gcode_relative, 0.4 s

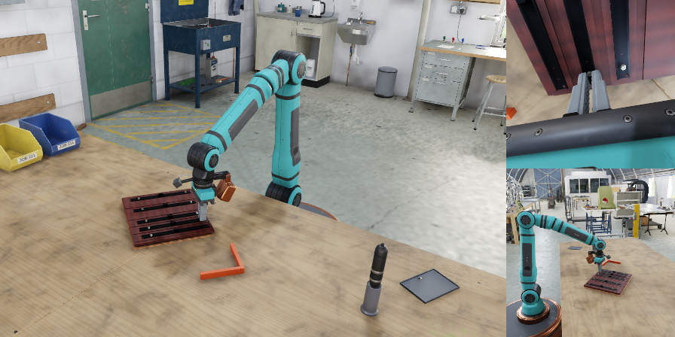R 621 -27 37, 1 -1 -100, -56 -83 1, 6. Base. Camera 1671 808 858, -77 -47 -43, -54 84 5

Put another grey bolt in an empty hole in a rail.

G91 G1 X-1.1 Y0.3 Z-0.8 A0.6 B-0.1 C1.6 S3.6
